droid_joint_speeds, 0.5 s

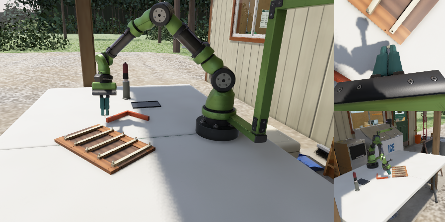R joints 18 41 -15 89 11 74 24, 431 -149 55, 4 34 -94, 100 -4 3, 6. Camera 393 787 382, -22 -92 -33, -97 22 2

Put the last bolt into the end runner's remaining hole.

[0.13, 0.16, 0.11, -0.12, 0.11, 0.24, -0.08, 1.00]
